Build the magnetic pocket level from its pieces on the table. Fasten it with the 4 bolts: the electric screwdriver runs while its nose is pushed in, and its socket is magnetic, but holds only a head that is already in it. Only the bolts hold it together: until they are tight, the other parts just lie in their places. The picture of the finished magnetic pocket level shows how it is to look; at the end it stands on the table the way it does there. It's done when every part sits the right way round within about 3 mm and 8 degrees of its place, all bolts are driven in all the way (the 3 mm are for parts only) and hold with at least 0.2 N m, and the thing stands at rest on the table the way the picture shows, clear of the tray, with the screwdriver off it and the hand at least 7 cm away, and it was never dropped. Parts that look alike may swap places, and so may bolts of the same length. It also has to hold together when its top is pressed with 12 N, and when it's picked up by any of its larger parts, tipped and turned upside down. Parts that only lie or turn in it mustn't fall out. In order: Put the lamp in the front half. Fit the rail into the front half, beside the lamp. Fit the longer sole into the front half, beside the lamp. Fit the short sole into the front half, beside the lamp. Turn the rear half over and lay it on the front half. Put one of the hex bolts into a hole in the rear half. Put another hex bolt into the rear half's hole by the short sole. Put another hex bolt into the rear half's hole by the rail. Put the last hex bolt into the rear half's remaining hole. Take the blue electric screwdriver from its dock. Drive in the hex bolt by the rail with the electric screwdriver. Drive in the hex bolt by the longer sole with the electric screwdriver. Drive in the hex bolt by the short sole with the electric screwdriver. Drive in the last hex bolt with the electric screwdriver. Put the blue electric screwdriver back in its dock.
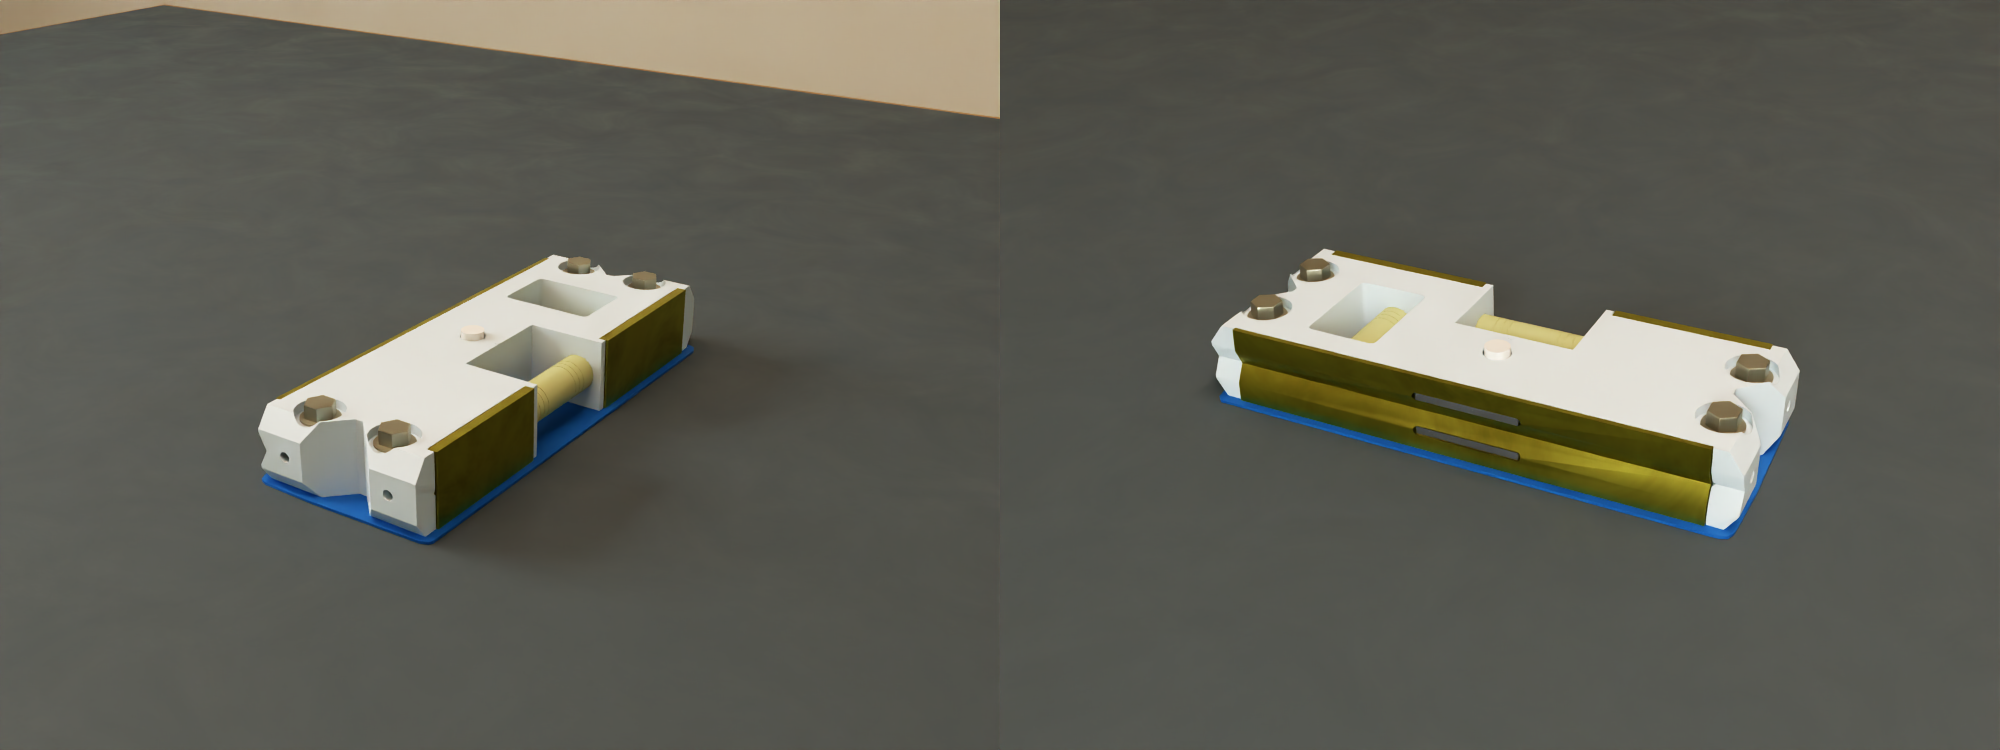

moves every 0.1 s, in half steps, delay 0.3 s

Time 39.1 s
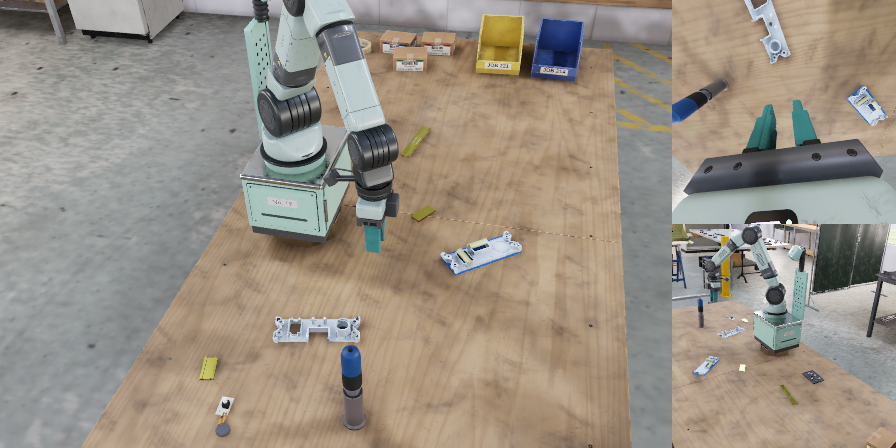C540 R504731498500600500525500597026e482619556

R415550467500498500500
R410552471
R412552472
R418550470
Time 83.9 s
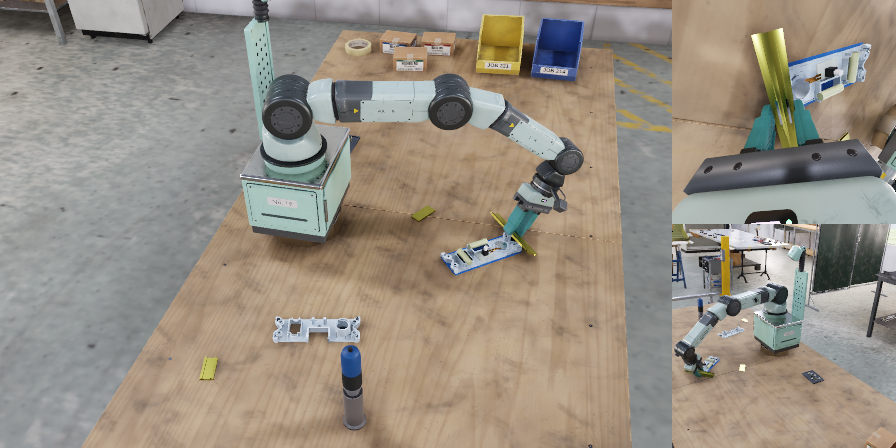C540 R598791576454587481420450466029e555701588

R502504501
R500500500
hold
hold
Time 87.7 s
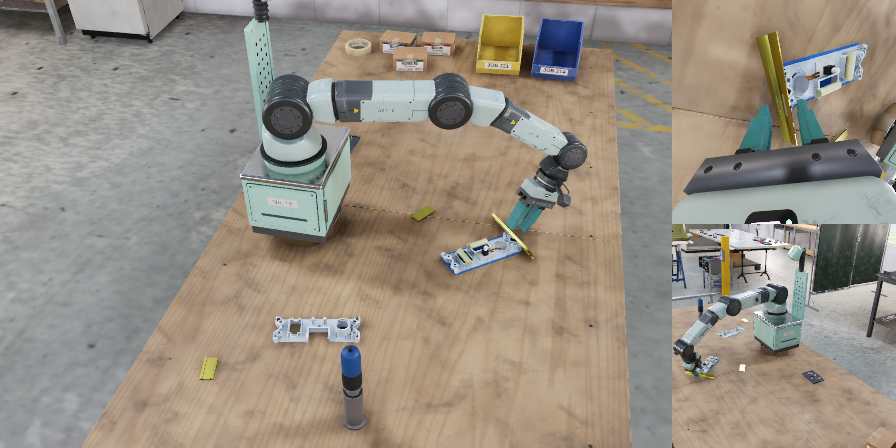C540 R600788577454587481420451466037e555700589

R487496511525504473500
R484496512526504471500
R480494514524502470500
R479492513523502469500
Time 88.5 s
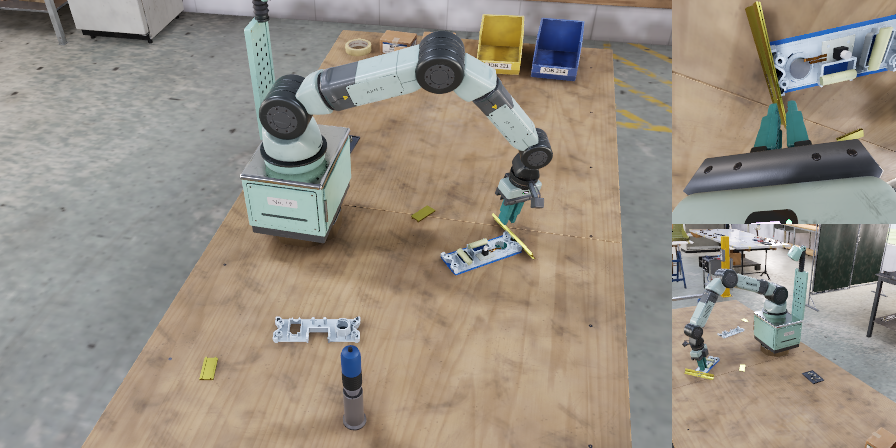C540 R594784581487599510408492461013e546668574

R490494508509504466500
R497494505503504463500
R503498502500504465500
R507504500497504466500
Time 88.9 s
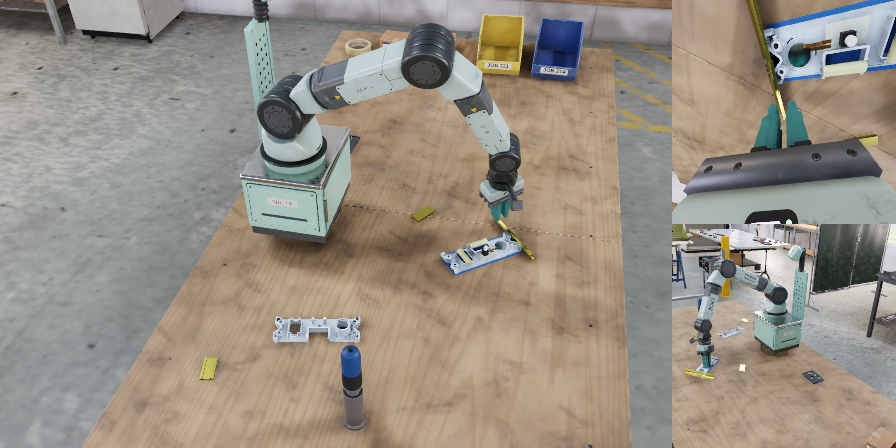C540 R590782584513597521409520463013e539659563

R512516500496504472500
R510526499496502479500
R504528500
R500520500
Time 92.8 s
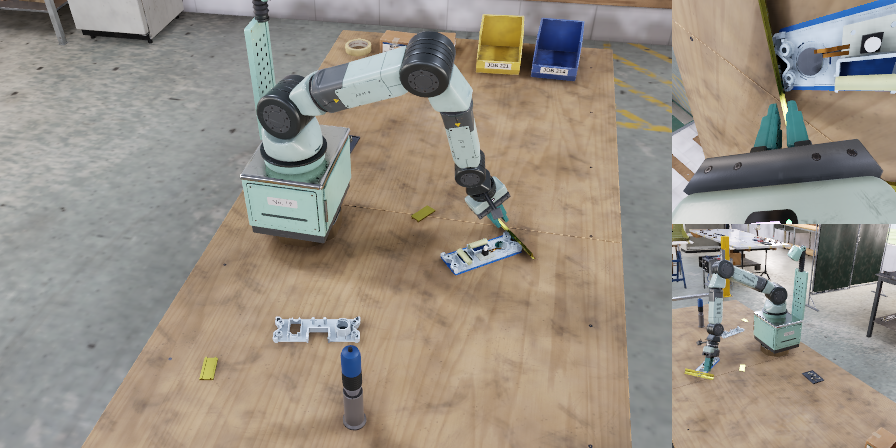C540 R592788584543588518419547465013e539662559

R506512501
R504506500
R502504501
R502504501
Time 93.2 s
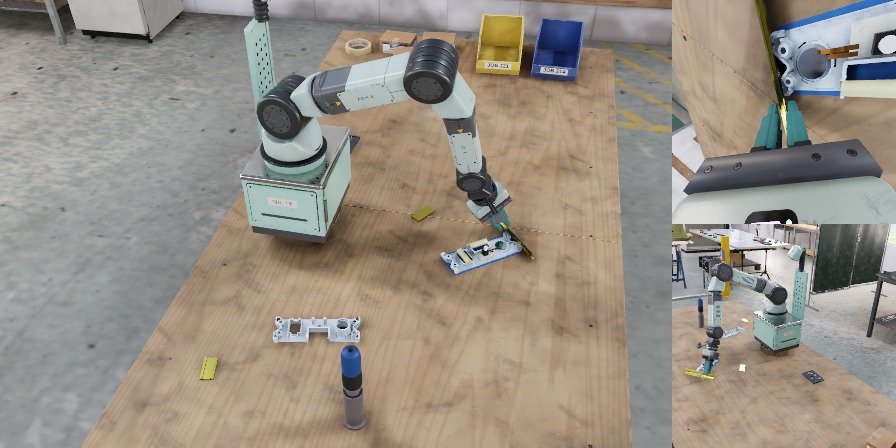C540 R594792585544588519419548465013e540665558

hold
R500500500
R500498500498500499487
hold
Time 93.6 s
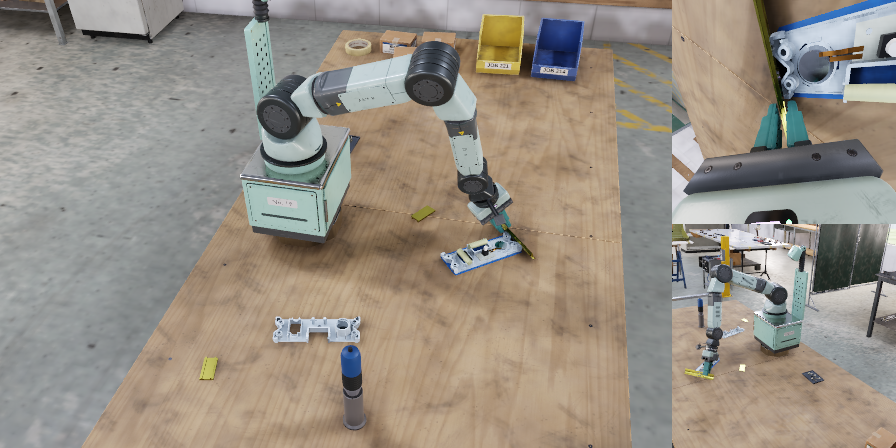C540 R595793585544588519419548465013e541666559

hold
hold
hold
hold
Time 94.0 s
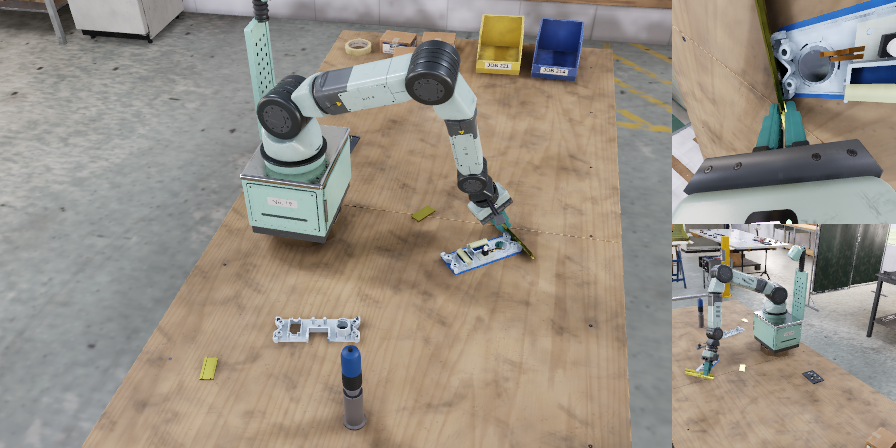C540 R595793585544588518419548465005e541666559

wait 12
R500500500
R500490500
R500478500
R506466497
R515464490501504503500
R524472482503514511500
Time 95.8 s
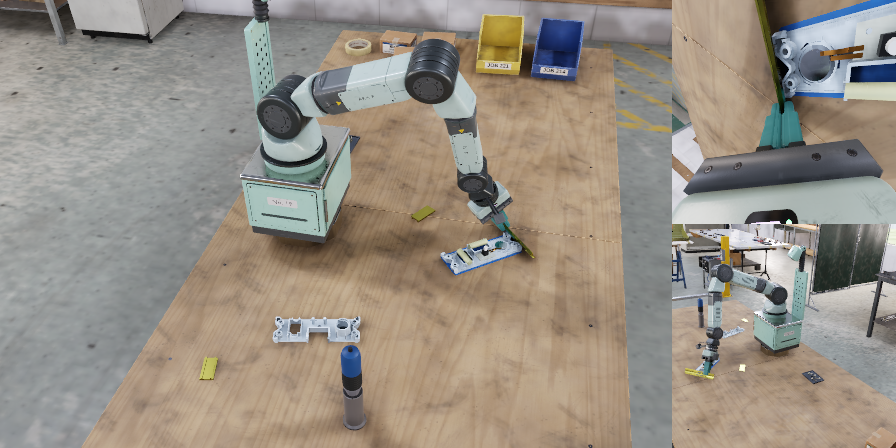C540 R595792585544588518419548465005e541665559

R530482476503524518500
R532486473503528523500
R531486472501530522500
R526484471502530520500
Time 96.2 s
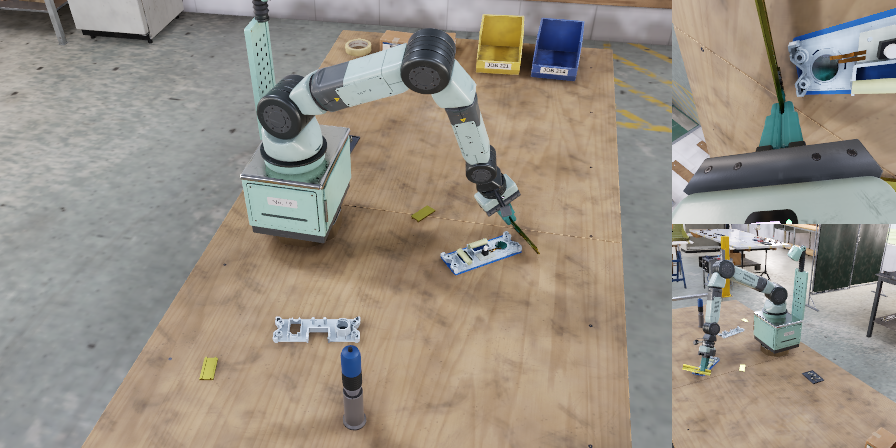C540 R599785582539591516413542474005e539660562

R521482473502530517500
R514480471502532517500e508496537
R508480475503532515500
R501480478502532513500
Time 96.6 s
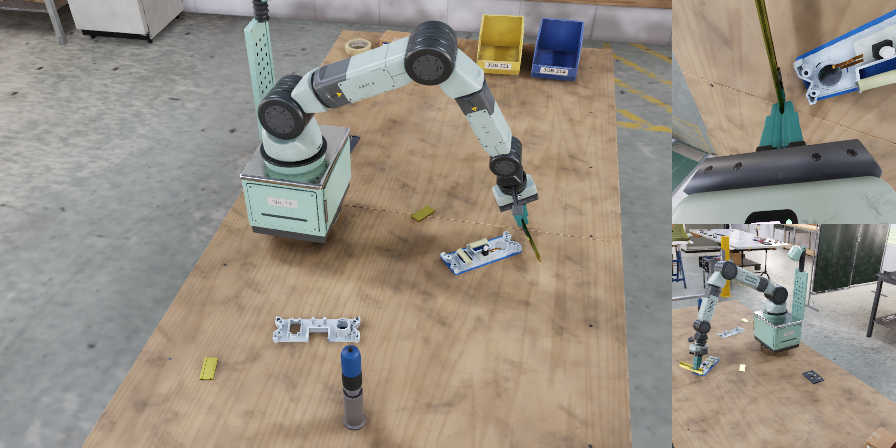C540 R604782576529595511405529493005e541659567

R494480478502534513500
R491482481502534513500
R489486480500534512500
R485490482500534512500
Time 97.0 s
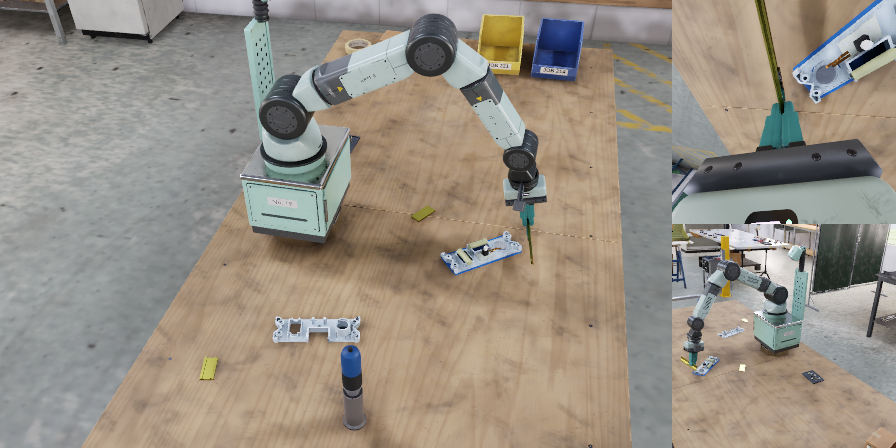C540 R605778571520598507403519517005e542658574

R484494484501534510500
R481498484502534508500
R479502485502534508500
R476504486500534507500
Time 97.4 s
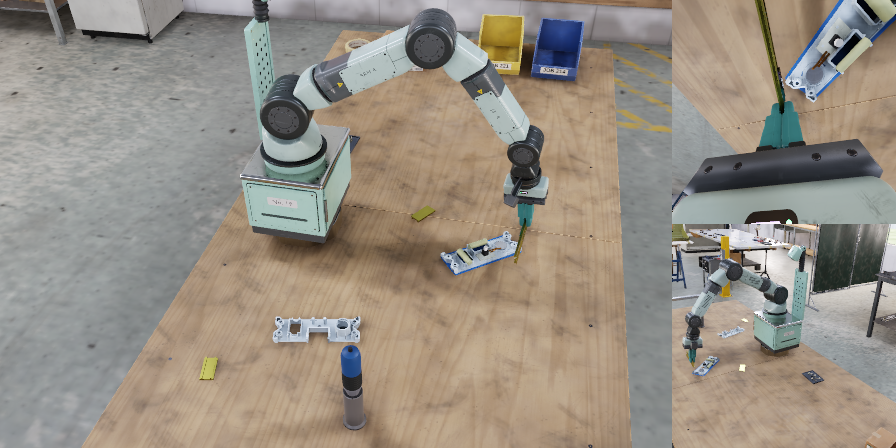C540 R603775567513599503410510542005e542657578

R477506489500534507500e504502521
R477508489500534507500
R478510487500534507500
R476514486500536507500
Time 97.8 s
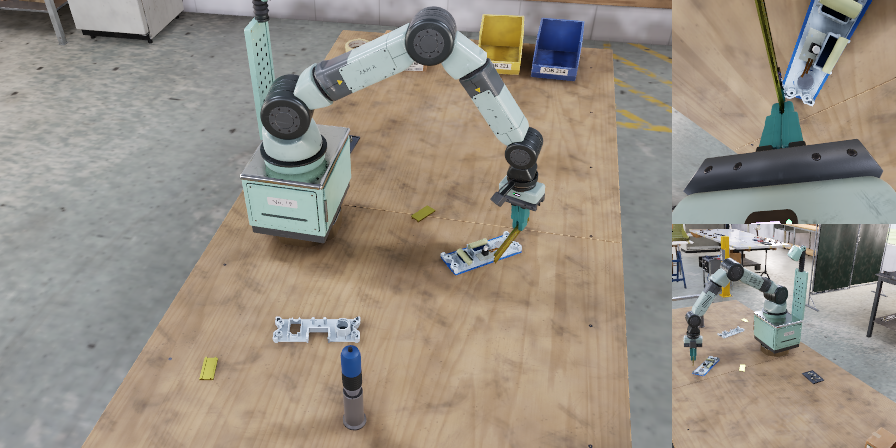C540 R598775564508600502423505564005e542656580

R479518488499536506500
R481518489499536506500
R483520493500532504500
R485530494500522504500
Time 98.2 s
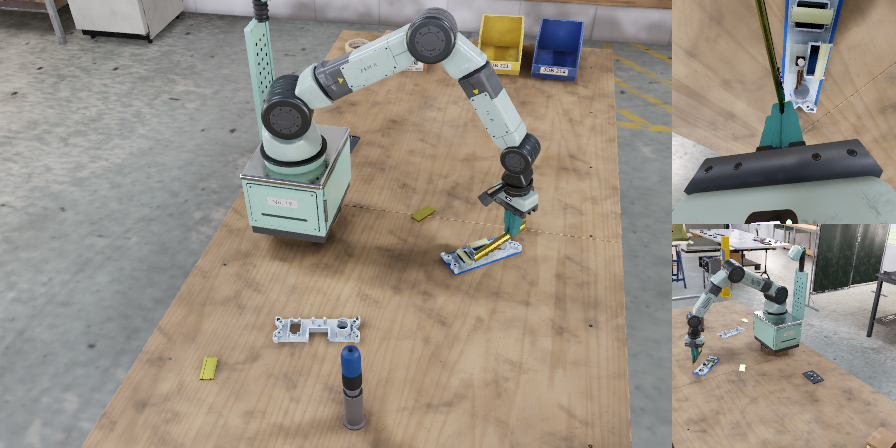C540 R593778561503600501443501582005e543657583

R489538496499510502500
R495534497
R498524499
R502510501500500500500
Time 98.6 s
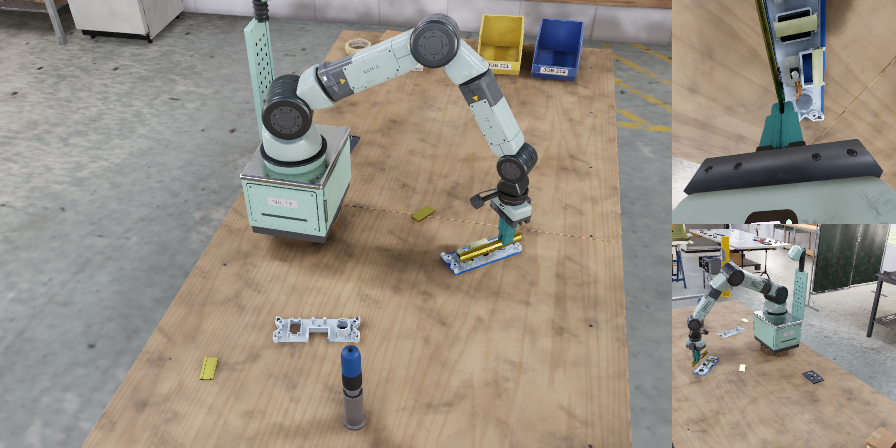C540 R589785559500600500461500592005e545662584

hold
R500500500
hold
hold
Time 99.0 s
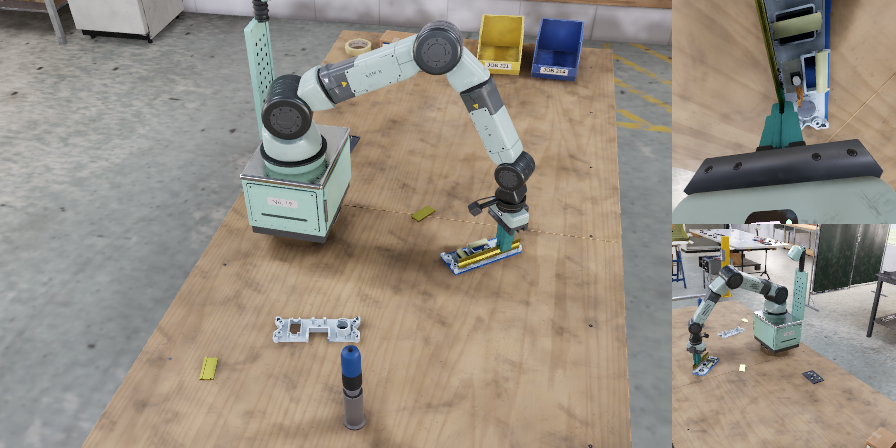C540 R589788559500600500461500592005e546664584

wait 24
R498500499498500503500
R497502501495500509500
R497504501
R500504500498500503500
R500506500
R502506501
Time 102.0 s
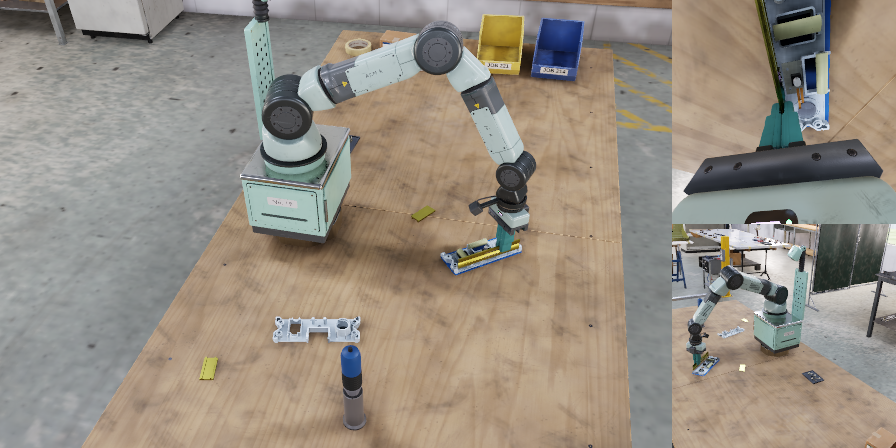C540 R589788559497600498461500592005e547665586

R502504501
R503502502
R503500502501500498500
R502500501502500497500
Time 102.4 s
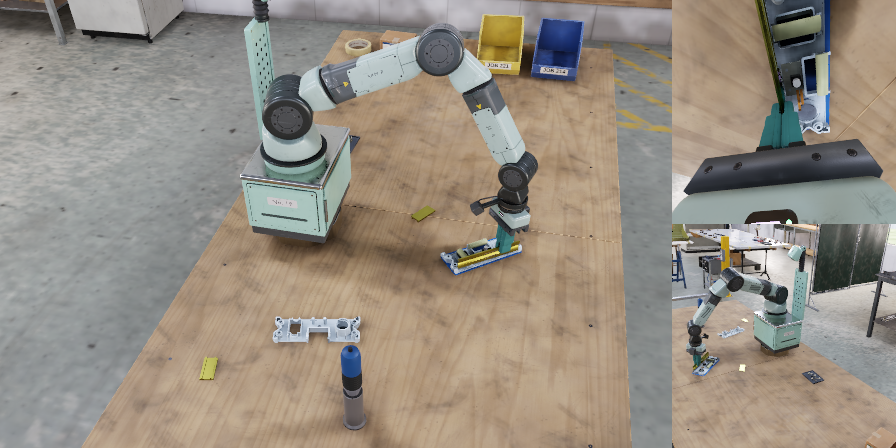C540 R589789559495600497461501592005e548667587

R502502501501500494500
R500502500501500494500
R500502500503500495500
R499502497
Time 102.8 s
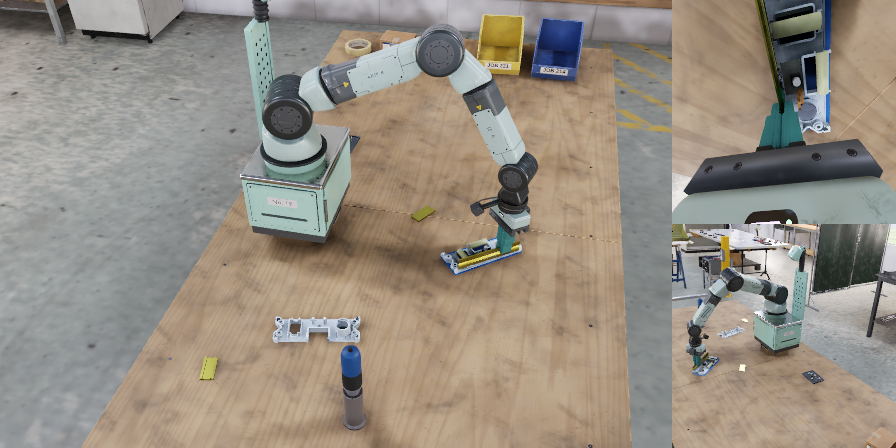C540 R589790559496600498461501592005e548667586

R499502497501500498500
hold
hold
hold
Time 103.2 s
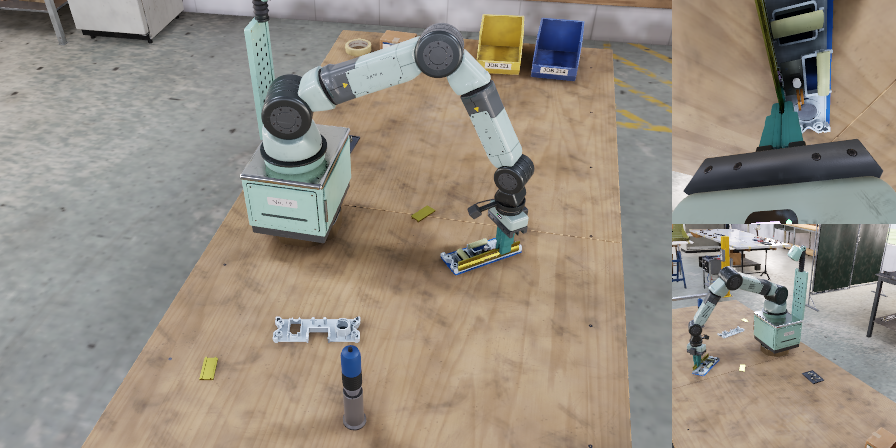C540 R589790559500600499461501592005e547666583

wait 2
R500502500
hold
R500504500
R502504501
R500504500
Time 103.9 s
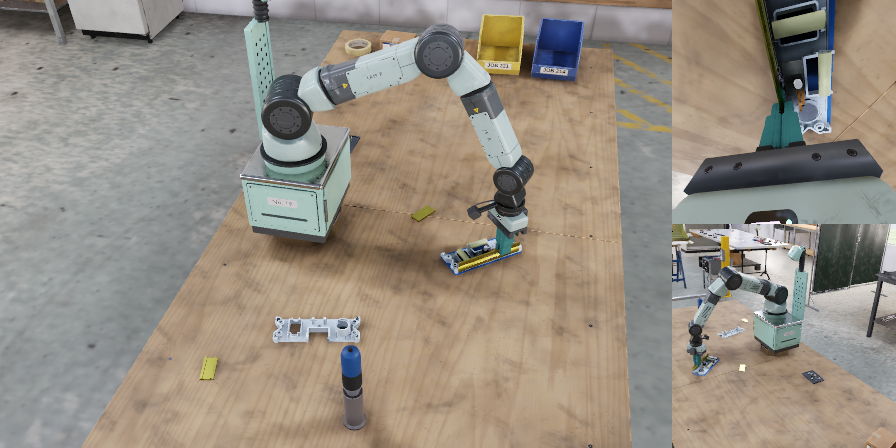C540 R589791559500600499461501592005e547666583

R498504499
R498506499
R500506500
R498506499
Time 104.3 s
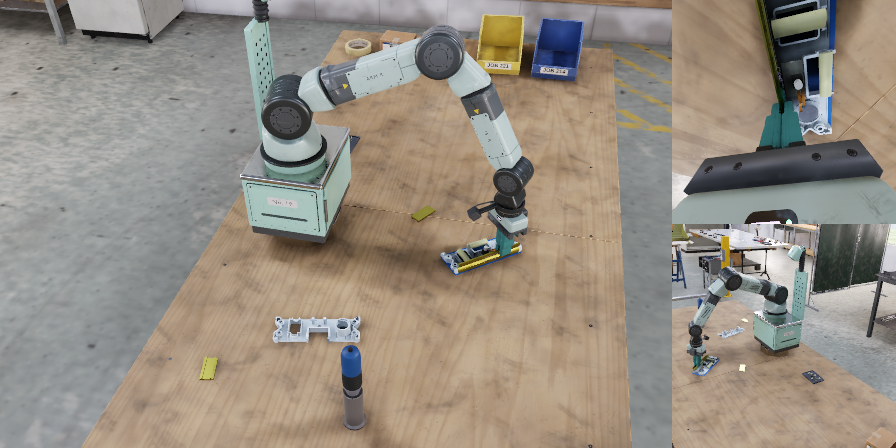C540 R589792559500600499461501592005e547667583

R500500500500500500500
hold
hold
hold
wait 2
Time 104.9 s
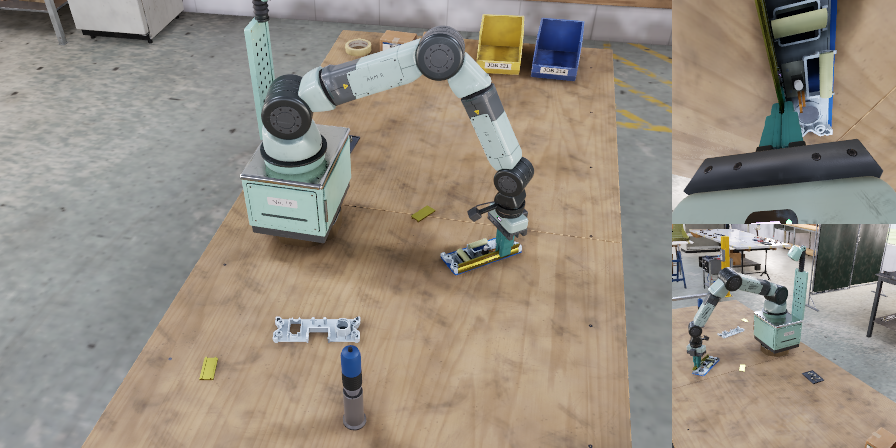C540 R589792559500600499461501592005e548667583

hold
R498500499501500498500
R499500502
R499500502
R498500503
R498500503
R498502503
R498504503
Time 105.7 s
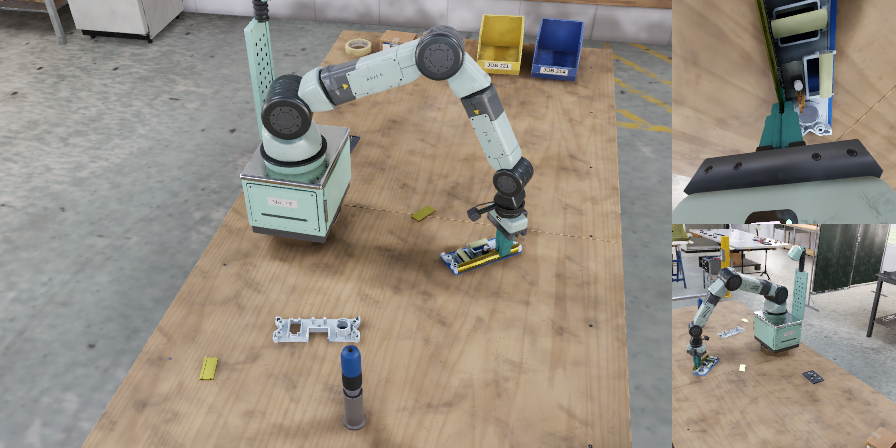C540 R589792559500600499461501592005e547667583

R499506502
hold
R500504500
hold
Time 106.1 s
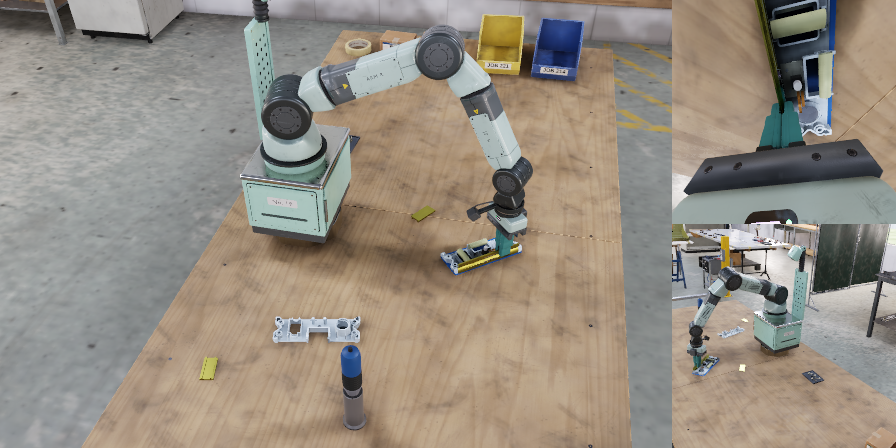C540 R589792559500600499461501592005e547667583

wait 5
R500504500501500498514
R500504500501500498509
hold
R501500498
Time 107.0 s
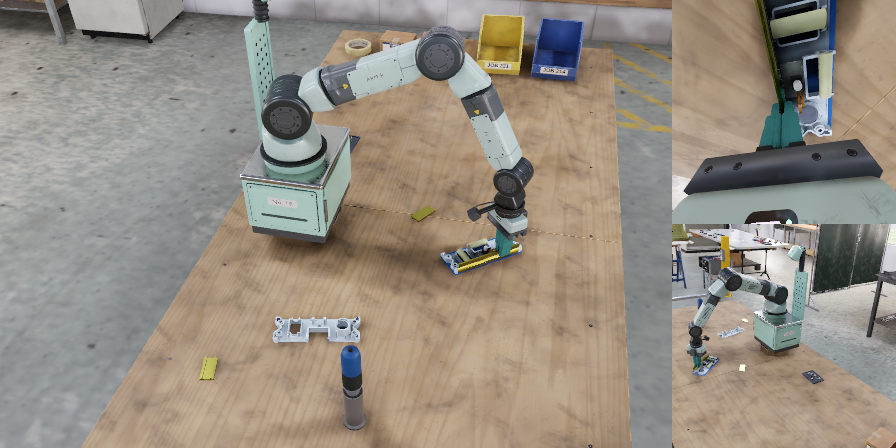C540 R589792559500600499461501592005e548667583

hold
hold
hold
hold
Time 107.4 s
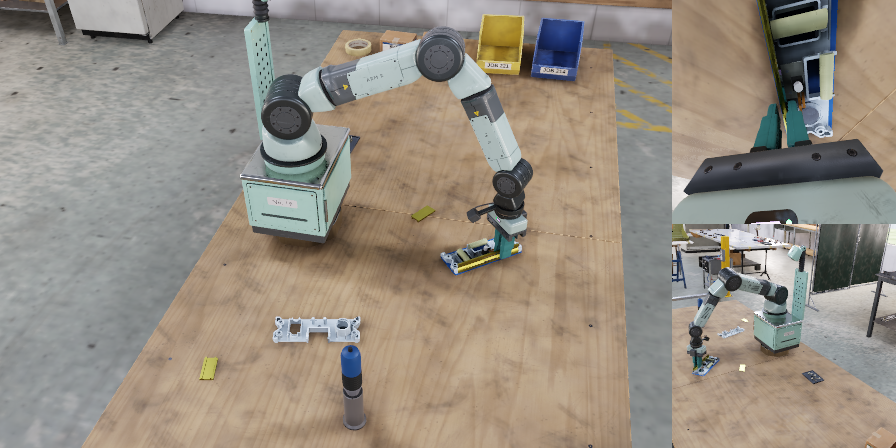C540 R589793559500600500461501592014e548667583

R502498501
R502490501
R502480501
R500472500
R500470500
R500474500
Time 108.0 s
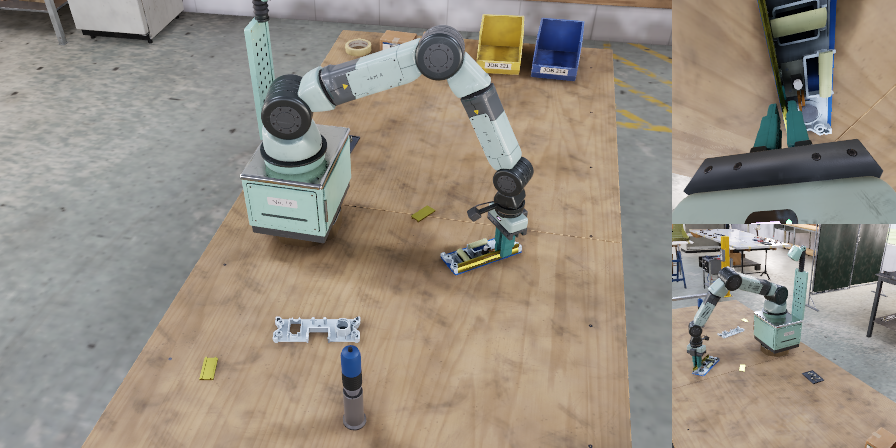C540 R589790559501600500461501592014e547666583

R497486501
hold
R501498498
hold
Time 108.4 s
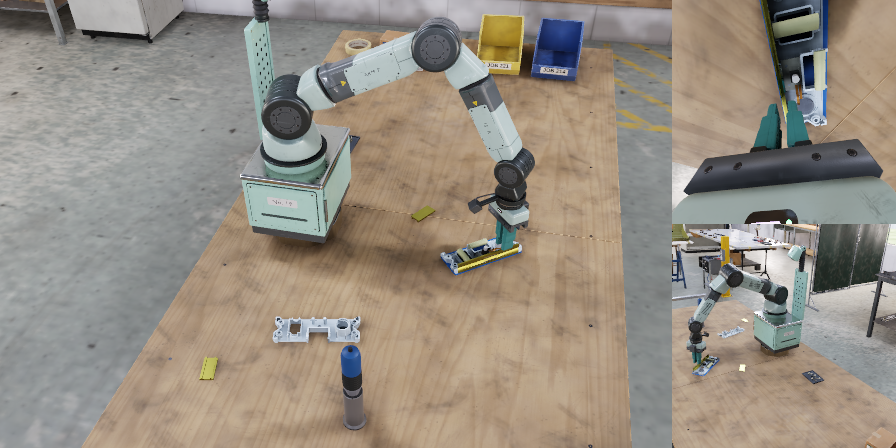C540 R589786559501600500461501592014e545662583

hold
hold
hold
hold
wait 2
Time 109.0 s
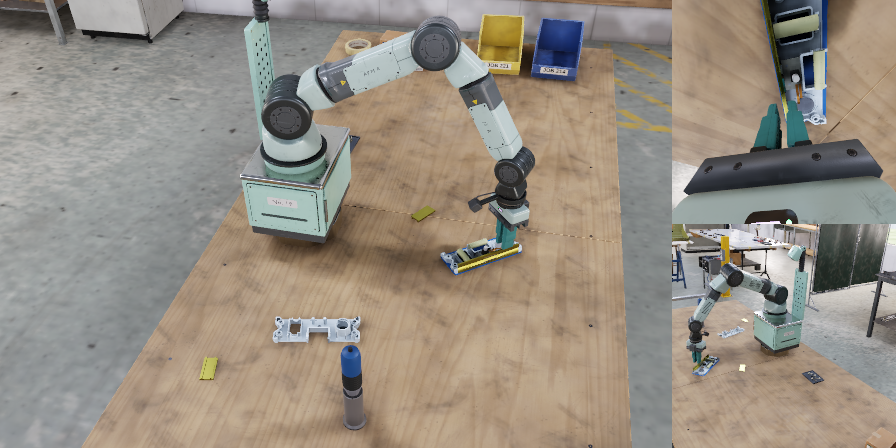C540 R589785559501600500461501592014e545662584

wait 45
R500496500
R498484499
R492476509500500500540
R479476532500496500540
R467484553500490500540
R458498568500488500540
R454512575499488502540
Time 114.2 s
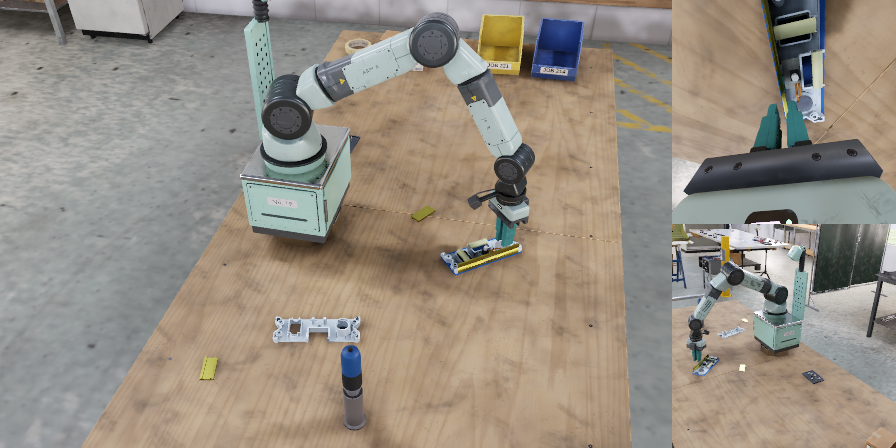C540 R589782560501600500461501592014e544659584

R449518579499486502500
R448518581502486501500
R452518578502486501500
R456520579500486500500
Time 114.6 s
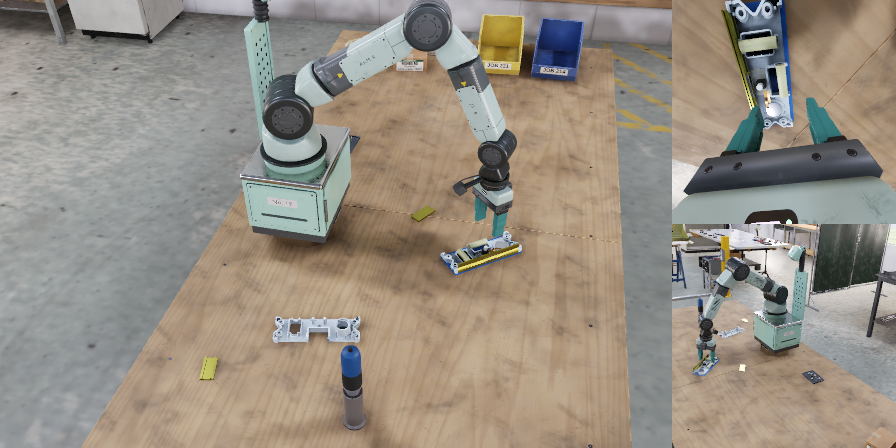C540 R579782576500600499452501588075e540652593

R459520582500486500500
R460518581502486501500
R455516578501486503500
R453514568499488502500
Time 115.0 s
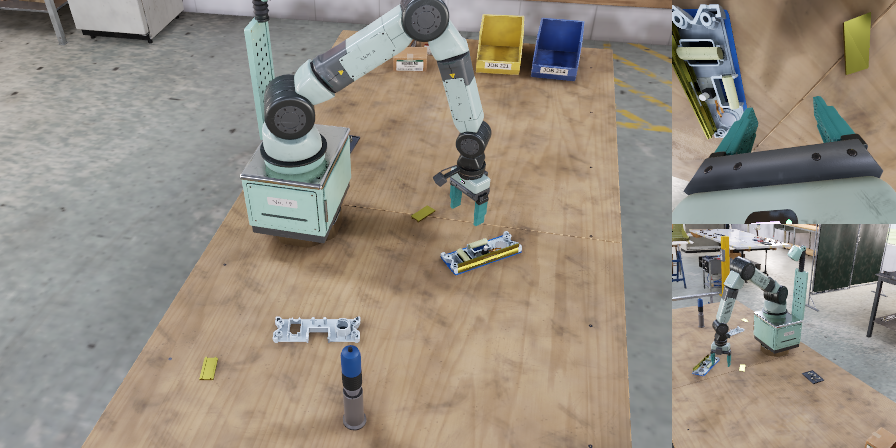C540 R570786591501600500444501583079e539651599

R461512551500490500500
R475508532
hold
R498500503
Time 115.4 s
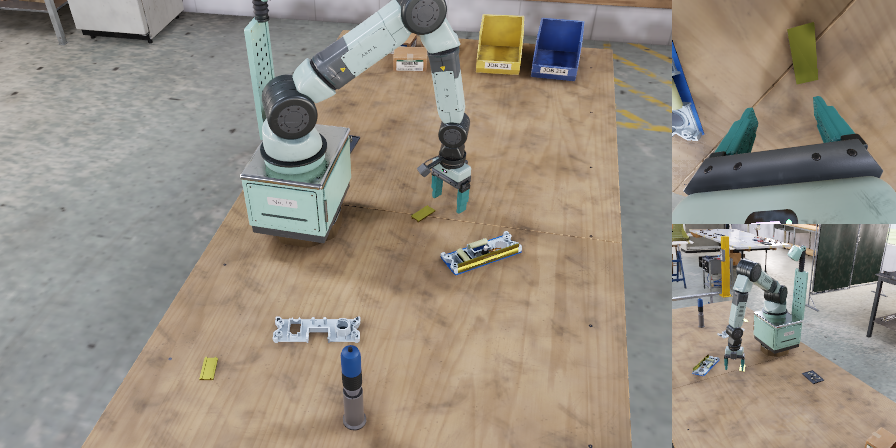C540 R560789607500600499436500577079e538652610

hold
hold
hold
hold
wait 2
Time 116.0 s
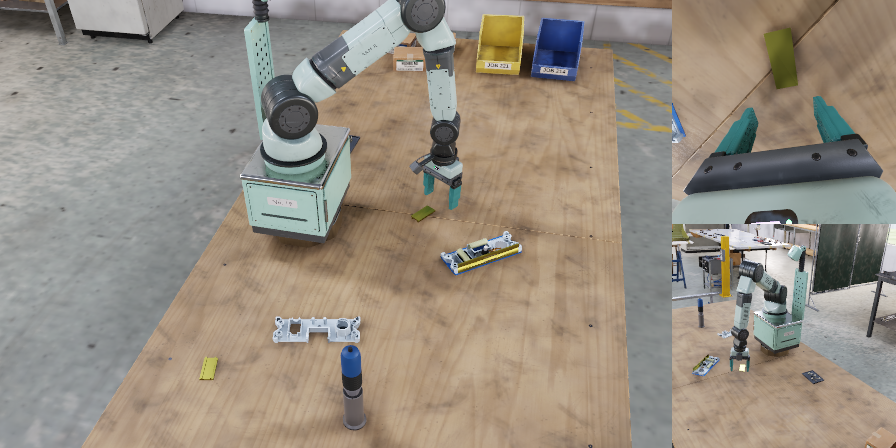C540 R557790612500600500435500576079e538652612

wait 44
R500498500
R500486500
R500474500
R497474501504508505500
R494480499510518511500
R490490497513526514500e504496465
R492496498514530515500
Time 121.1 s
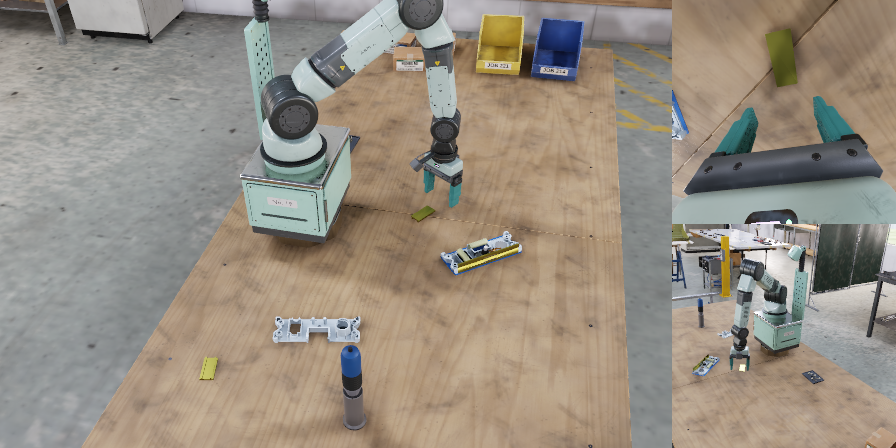C540 R557787611500600500435500576079e536650612

R493500496513532517500
R491502495512530519500
R490502494512530519500
R490500494512530519500
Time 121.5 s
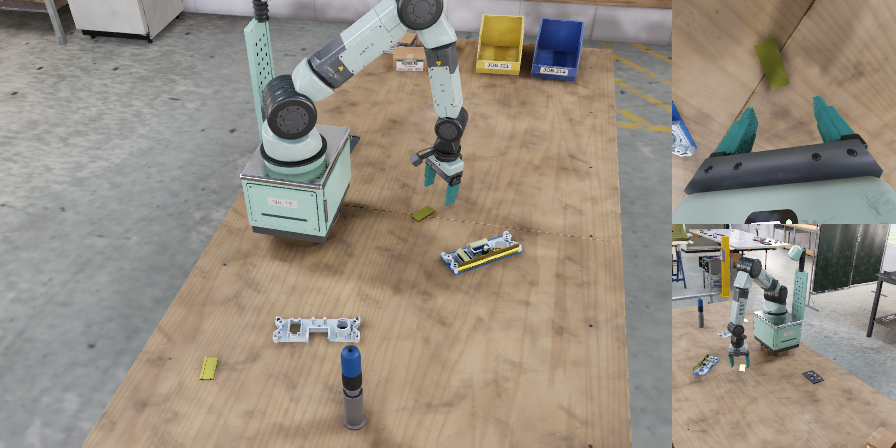C540 R555784611490599511452486587079e537649603

R491498495510530522500e511514481
R491498495510530522500
R490500494509528524500
R492500493507528523500
